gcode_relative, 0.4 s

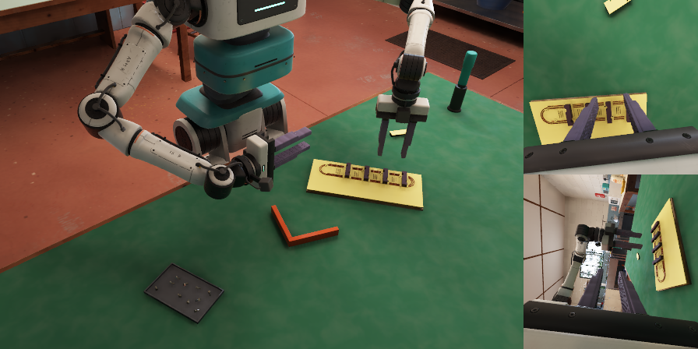R 399 -92 192, -1 100 0, -1 0 -100, 32. L 477 187 73, 1 0 -100, 74 67 0, 54. Base. Camera 1063 -785 854, -59 50 -63, 63 77 1

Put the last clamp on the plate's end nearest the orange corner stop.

T1 G91 G1 X0.3 Y39.7 Z-1.1
T2 G91 G1 X-40.5 Y73.9 Z5.0 A-0.1 B0.2 C10.1 S79.9
